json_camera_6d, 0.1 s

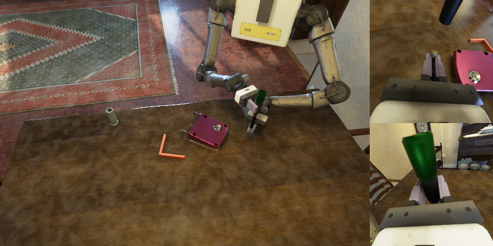R 312 -69 1059, 48 68 -56, -88 37 -30, 29. L 325 42 1241, -48 84 -25, -87 -42 25, 5. Base. Camera 1095, -1 -63 -77
{"right": {"position": [0.312, -0.069, 1.059], "rotation": [-0.007, -0.635, -0.772, -0.879, 0.373, -0.298], "gripper": 0.029}, "left": {"position": [0.325, 0.042, 1.241], "rotation": [-0.108, -0.334, -0.936, -0.871, -0.422, 0.252], "gripper": 0.005}, "base": [0.000, 0.000, 0.000]}

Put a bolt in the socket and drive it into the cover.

{"right": {"position": [0.312, -0.066, 1.062], "rotation": [-0.007, -0.642, -0.767, -0.874, 0.376, -0.307], "gripper": 0.018}, "left": {"position": [0.319, 0.055, 1.231], "rotation": [-0.135, -0.454, -0.881, -0.819, -0.449, 0.357], "gripper": 0.000}, "base": [0.000, 0.000, 0.000]}
